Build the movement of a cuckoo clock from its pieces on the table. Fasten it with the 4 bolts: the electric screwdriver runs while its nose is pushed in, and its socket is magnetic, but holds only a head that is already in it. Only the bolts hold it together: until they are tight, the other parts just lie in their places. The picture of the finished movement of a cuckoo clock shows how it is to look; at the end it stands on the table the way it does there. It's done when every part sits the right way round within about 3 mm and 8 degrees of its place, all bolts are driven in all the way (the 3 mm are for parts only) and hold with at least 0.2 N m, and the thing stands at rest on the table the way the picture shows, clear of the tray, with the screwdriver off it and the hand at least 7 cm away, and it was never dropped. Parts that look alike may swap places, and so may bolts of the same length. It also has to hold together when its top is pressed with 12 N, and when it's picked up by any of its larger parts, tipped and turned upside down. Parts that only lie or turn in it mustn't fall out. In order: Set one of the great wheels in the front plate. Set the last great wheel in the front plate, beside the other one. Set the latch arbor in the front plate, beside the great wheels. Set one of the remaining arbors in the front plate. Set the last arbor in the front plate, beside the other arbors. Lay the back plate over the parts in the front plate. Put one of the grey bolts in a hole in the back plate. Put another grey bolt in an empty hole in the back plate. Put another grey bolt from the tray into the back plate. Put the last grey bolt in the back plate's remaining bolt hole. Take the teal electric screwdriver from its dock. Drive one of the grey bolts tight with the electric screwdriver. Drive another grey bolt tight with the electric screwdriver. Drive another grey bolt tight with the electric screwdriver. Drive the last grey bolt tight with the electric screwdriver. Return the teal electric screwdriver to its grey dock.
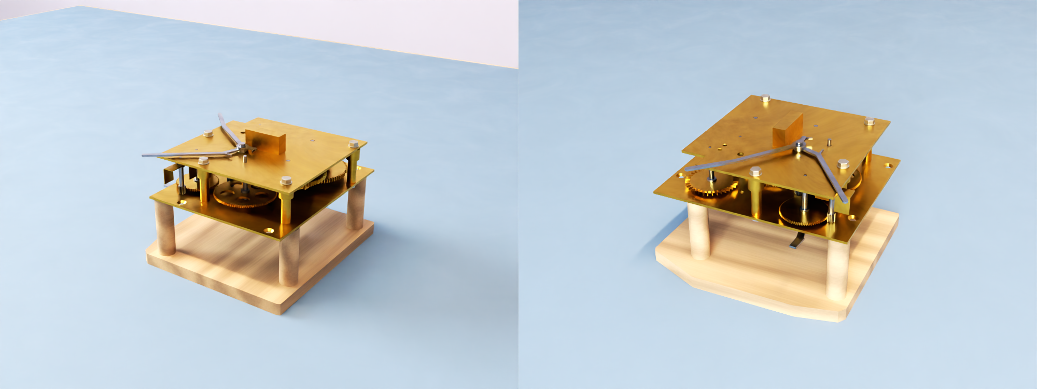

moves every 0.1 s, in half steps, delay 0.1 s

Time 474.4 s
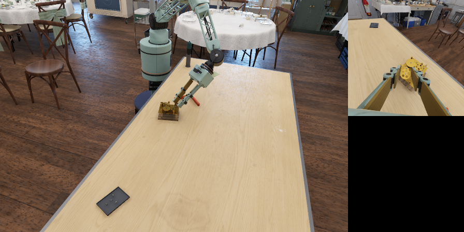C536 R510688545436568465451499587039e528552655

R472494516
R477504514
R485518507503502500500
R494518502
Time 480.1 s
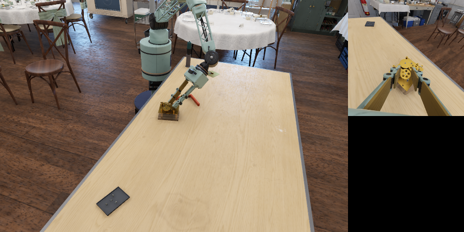C536 R504692547436568465451498587039e526551654

R502504499497500497500
hold
hold
hold
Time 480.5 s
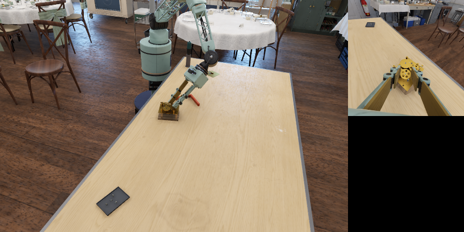C536 R504692547436568464451500587039e526551654

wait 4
R500502500
R500496500
R500490500503500500500
R500488500504500502500
R500494500
hold
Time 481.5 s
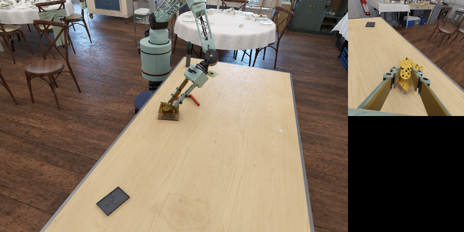C536 R504690547436569466451498587039e525550655

hold
hold
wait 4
R500502500
R499506498502500499500
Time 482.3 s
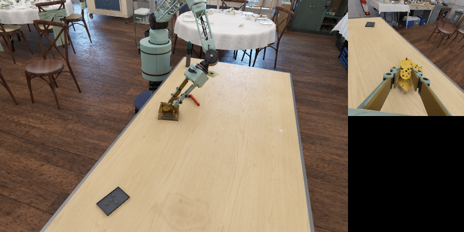C536 R504690547436569466451498587039e525550654

R499508498
hold
hold
R500500500
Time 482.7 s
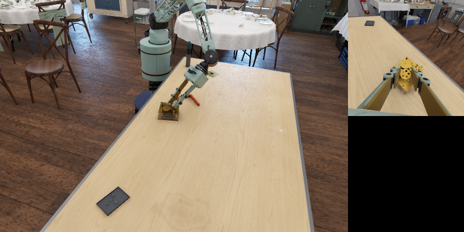C536 R504692547436569466451498587039e525551654

hold
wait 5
R501500502500500503500
R501500502498500504500
hold
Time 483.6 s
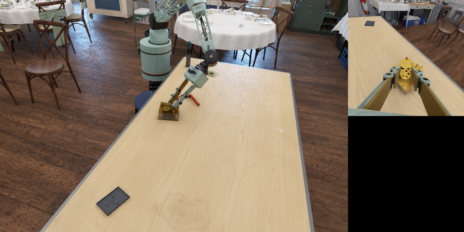C536 R504692547436569466451497587039e526551654

hold
hold
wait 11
R500504500
R500506500
